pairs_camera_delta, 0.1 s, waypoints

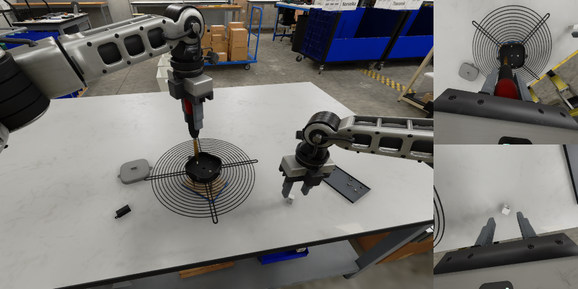R 218 129 521, 0 77 64, 99 -10 12, 47. L -60 -60 480, 1 77 64, 64 49 -59, 35. Base. Head 0 40. Camera 1257, 0 -77 -64

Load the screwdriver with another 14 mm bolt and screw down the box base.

R: position x=+0 y=+0 z=+0 rotation rx=+0.1 ry=-0.3 rz=+0.1 | L: position x=+0 y=-1 z=-1 grip=-10 | base forward=+0 left=+0 turn_left=+0.0 | head pan=-1.0 tilt=+0.0
